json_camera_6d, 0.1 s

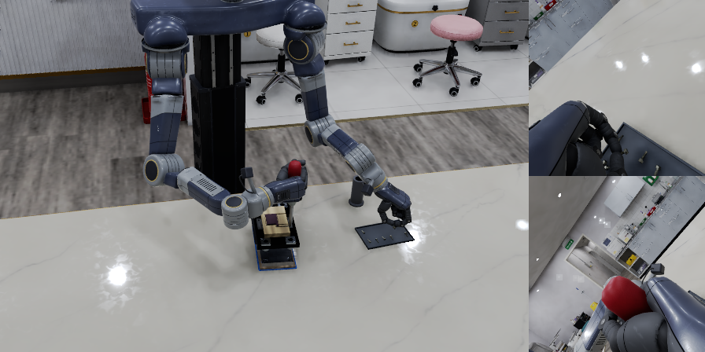R 95 -29 1636, 30 -59 75, 95 12 -28, 0, tips 35 62 104, 20 35 71, 5 36 68, -9 32 63, -22 31 61. L 380 147 1765, 2 86 51, -98 -8 17, 0, tips 18 -40 106, 20 -52 108, 6 -45 62, -10 -43 56, -22 -42 51. Base. Camera 1149, 2 -82 -57
{"right": {"position": [0.095, -0.029, 1.636], "rotation": [-0.072, -0.796, -0.600, 0.952, 0.124, -0.279], "gripper": 0.000, "thumb": [0.035, 0.062, 0.104], "index": [0.020, 0.035, 0.071], "middle": [0.005, 0.036, 0.068], "ring": [-0.009, 0.032, 0.063], "little": [-0.022, 0.031, 0.061]}, "left": {"position": [0.380, 0.147, 1.765], "rotation": [-0.187, 0.504, -0.843, -0.982, -0.079, 0.170], "gripper": 0.000, "thumb": [0.018, -0.040, 0.106], "index": [0.020, -0.052, 0.108], "middle": [0.006, -0.045, 0.062], "ring": [-0.010, -0.043, 0.056], "little": [-0.022, -0.042, 0.051]}, "base": [0.000, 0.000, 0.000]}

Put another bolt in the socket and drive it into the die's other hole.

{"right": {"position": [0.096, -0.036, 1.629], "rotation": [-0.075, -0.783, -0.617, 0.952, 0.127, -0.277], "gripper": 0.000, "thumb": [0.035, 0.063, 0.103], "index": [0.022, 0.045, 0.055], "middle": [0.005, 0.045, 0.057], "ring": [-0.010, 0.044, 0.055], "little": [-0.022, 0.041, 0.049]}, "left": {"position": [0.347, 0.130, 1.757], "rotation": [-0.231, 0.367, -0.901, -0.971, -0.144, 0.190], "gripper": 0.000, "thumb": [0.018, -0.045, 0.104], "index": [0.020, -0.047, 0.105], "middle": [0.006, -0.045, 0.062], "ring": [-0.011, -0.043, 0.056], "little": [-0.021, -0.041, 0.051]}, "base": [0.000, 0.000, 0.000]}
